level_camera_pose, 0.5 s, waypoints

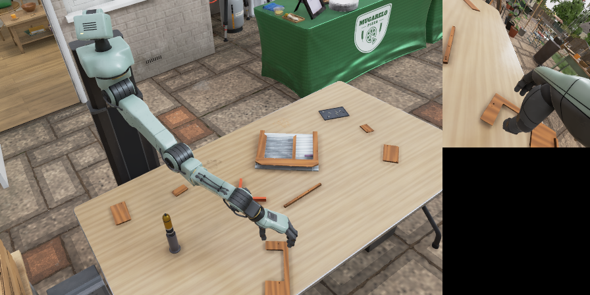R 93 1235 954, 0 100 1, 99 0 -10, 76, tips 19 8 149, 27 104 150, 5 104 150, -16 105 145. Base. Camera 1331, -6 63 78, 100 10 0
R523809489500600501599500490076t500500500i500500500m500500500r500500500 B500500500

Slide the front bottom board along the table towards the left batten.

R524826495500600500599500490077i500499500
